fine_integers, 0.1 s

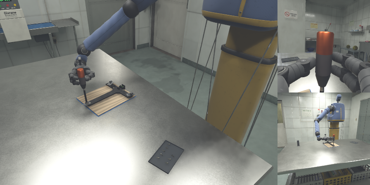R 806 -401 173, 30 95 7, 96 -30 -1, 29, tips 0 -26 176, 15 25 178, -15 25 178. Base. Camera 1064 524 669, -48 -69 -54, -82 57 0
80622,-40088,17314,-13693,-9950,-14583,2899,0,-2644,17589,1517,2502,17796,-1517,2508,17790,0,0,0

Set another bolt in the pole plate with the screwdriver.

80630,-40063,17359,-13681,-9963,-14594,1393,0,-642,16875,1517,866,17224,-1517,903,17277,1,3,0
